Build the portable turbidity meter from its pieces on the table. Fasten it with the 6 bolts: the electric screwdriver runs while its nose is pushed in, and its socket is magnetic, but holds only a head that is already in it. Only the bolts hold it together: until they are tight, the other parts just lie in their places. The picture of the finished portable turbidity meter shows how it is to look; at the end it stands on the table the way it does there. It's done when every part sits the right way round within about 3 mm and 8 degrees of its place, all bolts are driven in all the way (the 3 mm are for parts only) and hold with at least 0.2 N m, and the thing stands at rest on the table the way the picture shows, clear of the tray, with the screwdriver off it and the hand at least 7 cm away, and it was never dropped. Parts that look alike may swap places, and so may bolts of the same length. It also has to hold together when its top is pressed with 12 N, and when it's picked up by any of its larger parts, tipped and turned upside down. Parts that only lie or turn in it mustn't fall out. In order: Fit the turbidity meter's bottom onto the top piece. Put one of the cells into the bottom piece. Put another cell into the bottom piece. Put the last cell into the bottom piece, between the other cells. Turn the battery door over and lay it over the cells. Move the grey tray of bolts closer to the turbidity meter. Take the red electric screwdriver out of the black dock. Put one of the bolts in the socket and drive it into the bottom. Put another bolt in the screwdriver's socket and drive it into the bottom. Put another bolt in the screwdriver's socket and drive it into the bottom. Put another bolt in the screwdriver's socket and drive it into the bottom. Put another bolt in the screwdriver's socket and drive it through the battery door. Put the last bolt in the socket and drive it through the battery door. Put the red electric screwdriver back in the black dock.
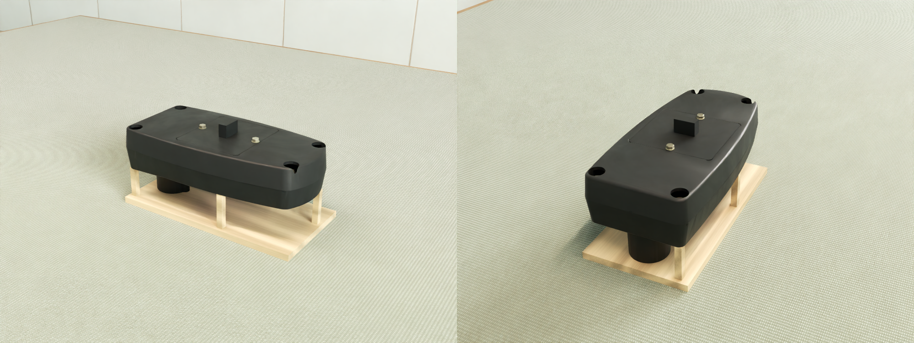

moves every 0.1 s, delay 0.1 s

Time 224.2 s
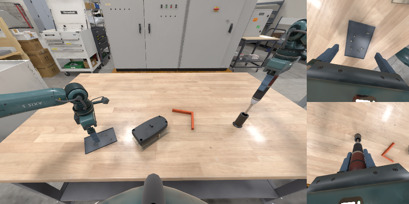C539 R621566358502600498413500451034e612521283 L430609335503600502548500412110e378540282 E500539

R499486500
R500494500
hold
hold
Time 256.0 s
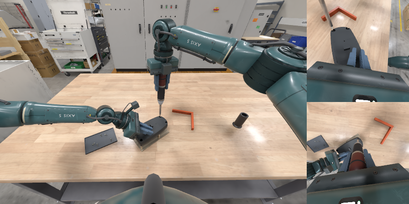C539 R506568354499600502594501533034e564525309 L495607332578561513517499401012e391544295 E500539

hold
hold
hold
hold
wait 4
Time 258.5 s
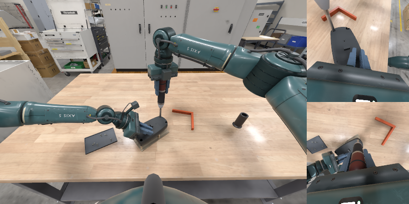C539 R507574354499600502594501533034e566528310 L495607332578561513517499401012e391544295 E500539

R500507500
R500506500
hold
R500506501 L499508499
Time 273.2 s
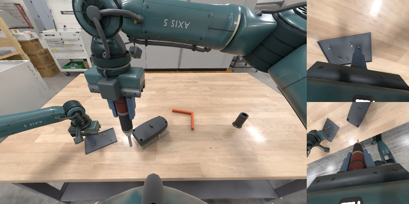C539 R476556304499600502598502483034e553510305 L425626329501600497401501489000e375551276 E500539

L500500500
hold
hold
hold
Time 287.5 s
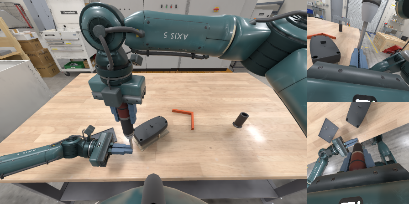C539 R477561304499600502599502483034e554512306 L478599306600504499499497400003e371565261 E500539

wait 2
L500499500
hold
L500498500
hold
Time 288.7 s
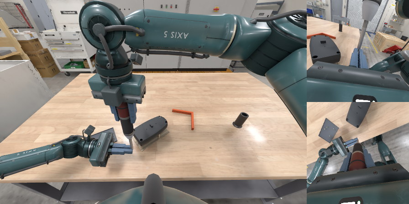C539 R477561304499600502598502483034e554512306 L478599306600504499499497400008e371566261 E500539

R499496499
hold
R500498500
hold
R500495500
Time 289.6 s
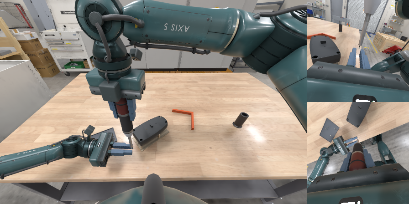C539 R477557304499600502599502483034e554510306 L477599306600503499499497400012e371566261 E500539

R511510530 L469495509501501501500
R511519529500500499500 L471494521502504504500
R508523523 L482495534502508508500
R505520514 L498498541501509511500
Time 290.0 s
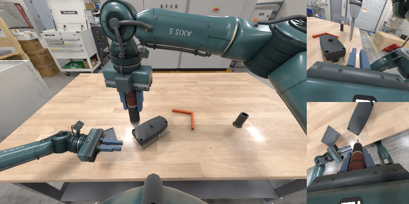C539 R481561316499600502598501483034e557514307 L466597311600506497497498400012e369561259 E500539

R503514506 L513502542501508513500
R502506501501500500500 L524504540502506514500e525498546
L530505536502504515500
R500499500 L533507532502502513500
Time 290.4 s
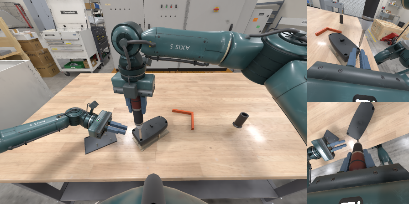C539 R483568319499600502598501483034e559518308 L470598329596524485484499401012e378562276 E500539

L534511528502501511500
L529512520501500509500
L521511512501500506500
L512510505
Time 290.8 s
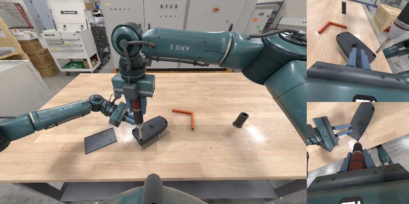C539 R483568319499600503598501483034e558518308 L485602341590541483482498402012e391561291 E500539

L506509502501499501500
L502509501
L501508500
hold
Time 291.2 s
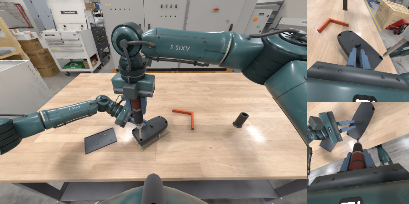C539 R483568319499600503598501483034e559518308 L488606342589543484483498402012e394562294 E500539

L500504499
hold
hold
hold
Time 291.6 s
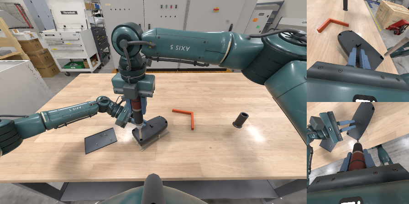C539 R483568320499600503598501483034e559518308 L488606342589543484483499402012e394563294 E500539

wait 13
R500501500
R500505501
R501507501
R501506501
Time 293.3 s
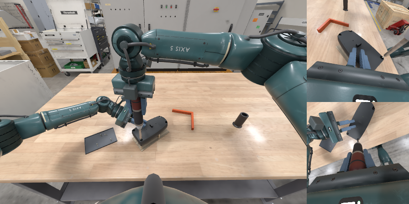C539 R483569320499600503598501483034e559519308 L488606343589543484483499401012e394563294 E500539

R501505501
R500504501
R500503501
hold
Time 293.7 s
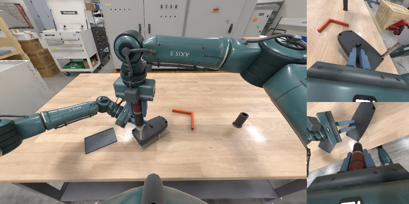C539 R483571320499600503598501483034e559520309 L488606343589543484483499401012e394563294 E500539

hold
hold
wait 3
R500503500
R500505499
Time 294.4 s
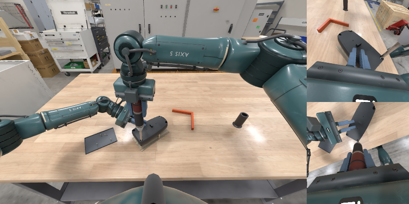C539 R483572320499600503598501483034e559520309 L488606343589543484483499401012e394563294 E500539

R500505499
R500504501
R499501502
R498499501
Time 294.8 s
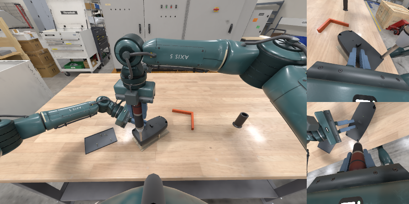C539 R483573320499600502598501483034e559521309 L488606342589543484483499402012e394563294 E500539

R498499499
R499499499
R500499498
R501499499
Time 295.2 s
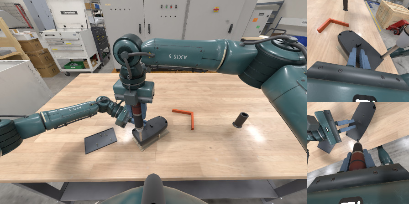C539 R483573320500600503598501483034e558521309 L488606342589543484483499401012e394563294 E500539

R501499499
R502499500
hold
R501499501
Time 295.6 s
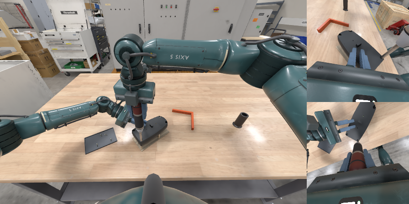C539 R483573319499600503598501483034e559521309 L488606342589543484483499402012e394563294 E500539

R500499502
R499499502
hold
R499499500
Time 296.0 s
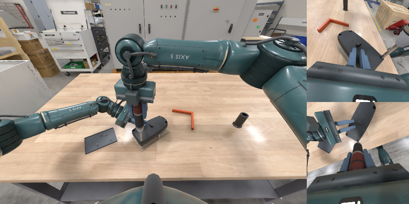C539 R483573320499600502598501483034e559521309 L488606342589543484483499402012e394563294 E500539

hold
R500500499
hold
R500499500
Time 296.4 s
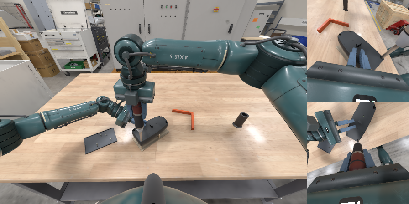C539 R483573320500600503598501483034e559521309 L488606342589543484483499402012e394563294 E500539

hold
hold
hold
R500502500 L500505499
R500504500 L500506499
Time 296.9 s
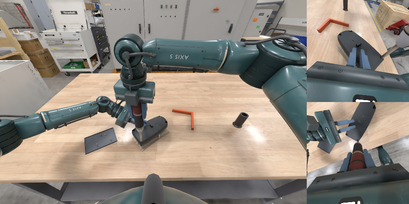C539 R483573320499600503598501483034e559521309 L488606342589543484483499402012e394563294 E500539

R500507500 L499507499
hold
R500505501 L499508499
R500505501
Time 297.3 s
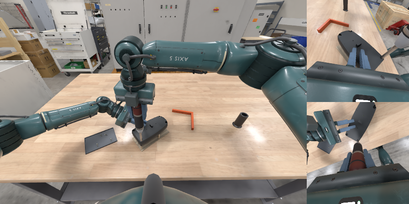C539 R483574320499600503598501483034e559521309 L488606343589542484483499401012e394563294 E500539

hold
R500505500
R500506500 L499509499
hold
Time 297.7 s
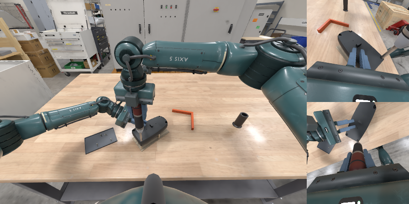C539 R483575320499600503598501483034e559522309 L488606343589542484483499401012e394563294 E500539

hold
hold
R500506501
L499508499
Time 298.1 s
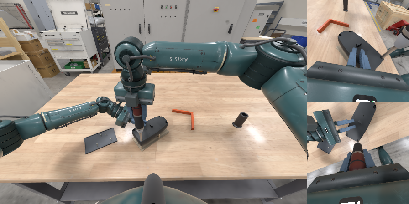C539 R483575320499600503598501483034e559522309 L488606343589542484483499401012e394564294 E500539

hold
L499509499
hold
hold
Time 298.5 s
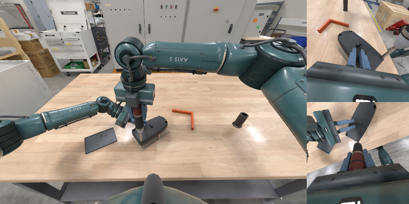C539 R483575320499600503598501483034e559522309 L488606343589542484483499401012e394564294 E500539

R500506501
hold
hold
R500506500
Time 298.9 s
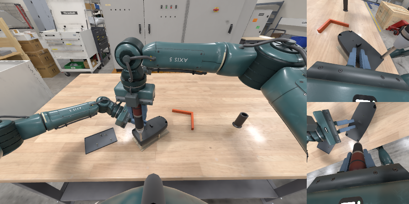C539 R483575320499600503598501483034e559522310 L488606343589542484483499401012e394564294 E500539

hold
R500506501
R500506501
hold
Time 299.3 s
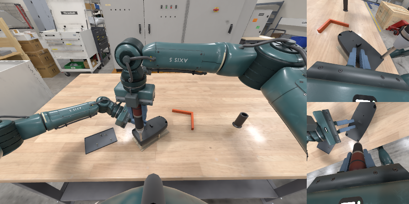C539 R483575320499600503598501483034e559522310 L488606343589542484483499401012e394564294 E500539

hold
R500506501
hold
R500506500
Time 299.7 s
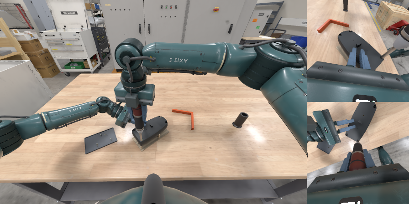C539 R483575320499600503598501483034e559522310 L488606343589542484483499401012e394564294 E500539

hold
R500506501
R500506501
hold
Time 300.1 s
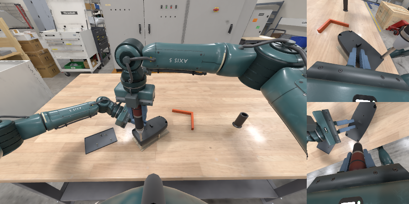C539 R483575320499600503599501483034e559522310 L488606343589542484483499401012e394564294 E500539

hold
hold
hold
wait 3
Re500530506 Le511551482
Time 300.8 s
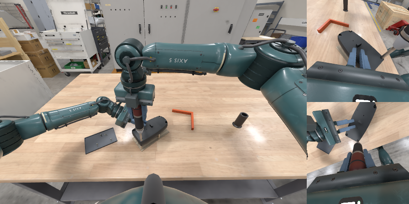C539 R483575320500600503598501483034e559522310 L488606343589542484483499401012e394564294 E500539

hold
hold
hold
hold
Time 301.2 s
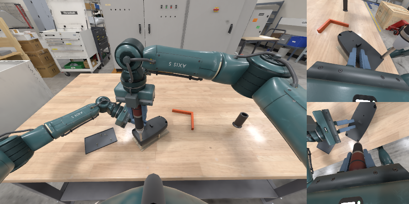C539 R483575320500600503598501483034e559529311 L488606343589542484483499402012e397576289 E500539

hold
hold
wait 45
R500504501
R500498500
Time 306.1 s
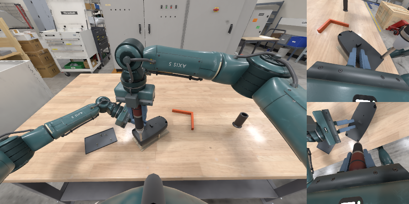C539 R483575320499600503598501483034e559529311 L488606343589542484483499402012e397576289 E500539

R501489500
R501480500
R499469496 L499506499
R493464486e493475495 L499500499
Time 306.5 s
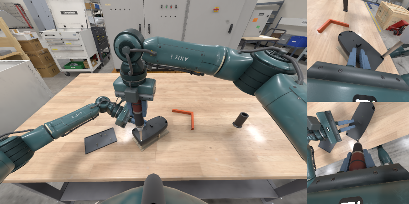C539 R483569319499600503598501483034e559526310 L488606343589542484483499401012e397576289 E500539

R489465477e491467492 L493493500500497504503
R488470469 L480485502500489507503
R489480469 L467483504500479510496
R491493477499500500500 L456488505499471513500
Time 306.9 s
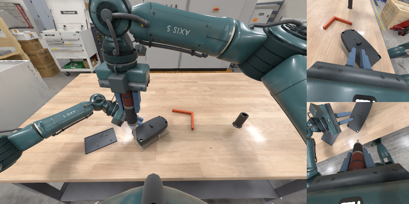C539 R479556308499600503598501483034e555515307 L482602343587549494495498400015e392572287 E500539

R494502487 L452495504497467515500
L452499503495465515500
L454502502493465515500
L456505500491464514500
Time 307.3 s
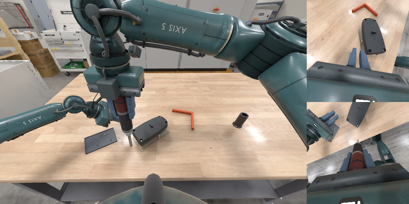C539 R476556303499600502598501483034e552514307 L462600345567567531544497410011e376559274 E500539

L457507499489463513500
L459508498488463512500
L461509497486463510500
L464511495485463508500
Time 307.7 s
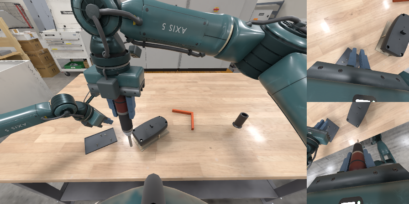C539 R476556304499600502598501483034e552514307 L443603344531583546584498446011e371553269 E500539

L467513495484463506500
R500499499 L472515494483464504500
L477518493482464501500
L483520492482464499500
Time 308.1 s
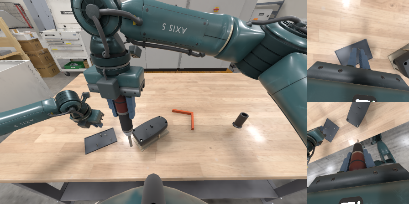C539 R477556303499600502598501483034e552514307 L429609341502594533600498498011e373554273 E500539

L490522492483464497500e510506514
Re501497498 L499525493485466496500
L506525495488471495500
L509520496492480496500
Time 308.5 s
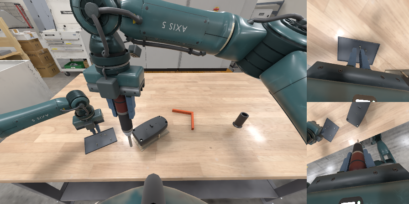C539 R477555303499600502598501483034e552513307 L426618337497600508587499549011e378557278 E500539

L508511498495488497500
L505505499
L502501500500499500500
hold
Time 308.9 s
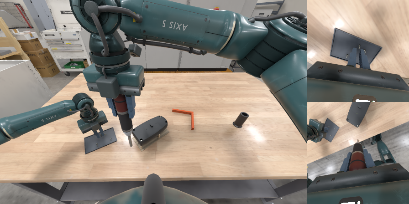C539 R476555303499600502598501483034e552513306 L429623336499600501578500562011e380560281 E500539

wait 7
R500499500
hold
L500501500
L499504501
L499505501501500501500
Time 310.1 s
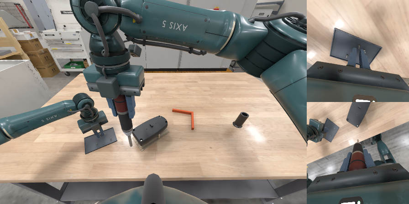C539 R476555303499600502598501483034e552513306 L429623337499600501579500562011e380560281 E500539

L500506501
L501506500
L500506500
L499506500
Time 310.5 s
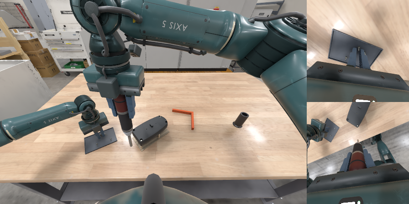C539 R476555303499600502598501483034e552513306 L429625337498600502579500562011e381561281 E500539

L499505500500500501500
L500500500500500500500
hold
hold
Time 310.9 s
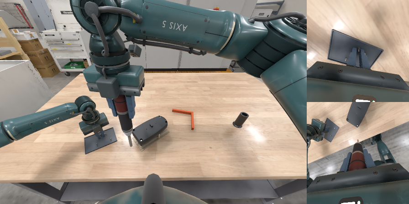C539 R476555303499600502598501483034e552513306 L429626337498600502578500562011e381561281 E500539

hold
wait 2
L500500500500500501489
hold
L500500500
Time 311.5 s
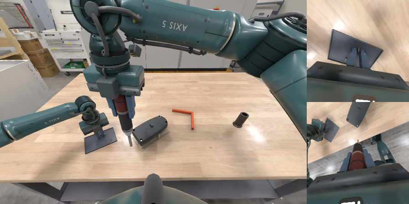C539 R476555303499600502598501483034e552513306 L429626337497600502578501562006e381561281 E500539

hold
hold
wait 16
L500499500500500500509
L499494500500501499500
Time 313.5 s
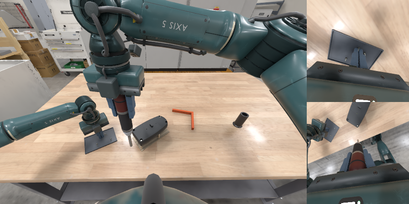C539 R476555303499600502598501483034e552513306 L429626337497600502578501562002e381561281 E500539

L498488500499504497500
L494485498497513492500
L491485496496523486500
L494486492497530481500
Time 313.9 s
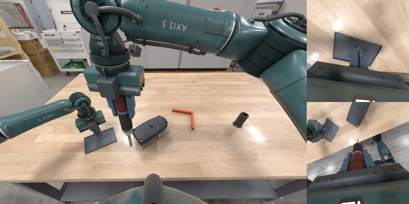C539 R476555303499600502598501483034e552513306 L427621337506600499586495550003e379560280 E500539

L500489488499532478500
L506490485502533476500
L510489484505532474500
L513489483508530474500
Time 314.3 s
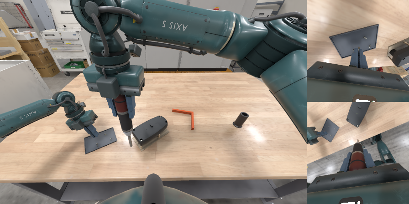C539 R476555303499600502598501483034e552513306 L427617332536593489593464506003e375558274 E500539

L516489482510529473500
L518488481513527472500
L519486482516525471500
L521485483519522471500
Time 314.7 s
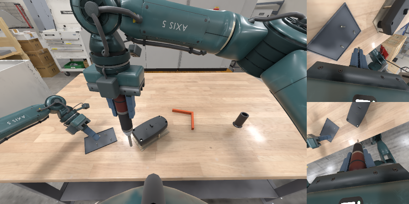C539 R476555303499600502598501483034e552513306 L435612325565574481565434462003e372560268 E500539

L523485483521519471500
L525485484524515471500
L526485485527512471500
L529485486529509472500
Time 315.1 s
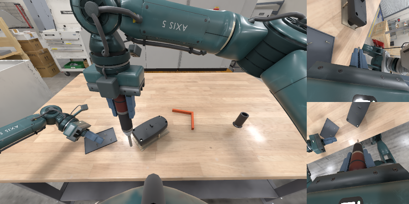C539 R476555303499600502598501483034e552513306 L446605318587546482520434428003e370563261 E500539

L533485486531505474500
L539487486531501477500
L544489486530498479500e504517488
L545494486525496484500
